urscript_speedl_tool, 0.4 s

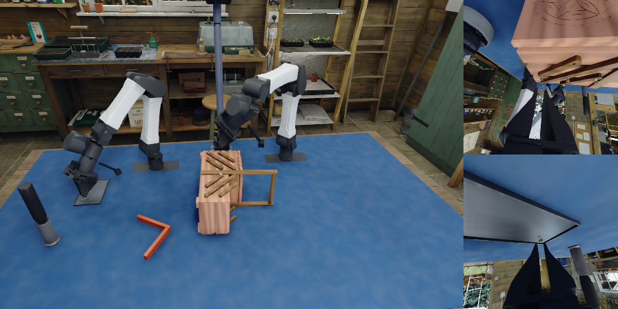R -539 716 796, -40 76 -52, 79 -1 -62, 12. L -21 546 890, -69 71 16, -25 -2 -97, 13. Camera 744, 1 55 83, 100 -2 0

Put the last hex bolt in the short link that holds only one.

speedl(in_tool([0.004, -0.002, 0.007, -0.08, 0.01, -0.12]), a=5) # right
rq_move(213) # right
speedl(in_tool([0.000, 0.000, 0.000, 0.00, 0.00, 0.00]), a=5) # left
rq_move(210) # left
